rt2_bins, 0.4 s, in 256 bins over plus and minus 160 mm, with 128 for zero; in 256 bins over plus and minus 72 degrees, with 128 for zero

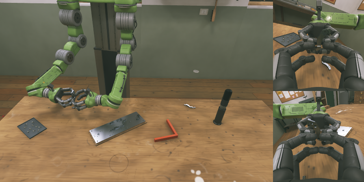R 474 -3 125, -9 99 -12, 97 5 -25, 4, tips 18 -10 131, 18 10 131, -18 6 129, -18 -6 129. L 474 0 125, 2 -99 -14, -96 -6 26, 15, tips 18 16 131, 18 -16 131, -18 -15 130, -18 15 130. Base. Camera 1163 556 717, -81 -21 -55, -26 96 1

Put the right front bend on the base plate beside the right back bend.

0 128 128 128 128 128 128 255 128 128 128 128 128 128 128 128 128 128 128 128 128 128 128 128 128 128 243 128 124 128 128 132 128 128 131 128 128 125 128 128 128 128
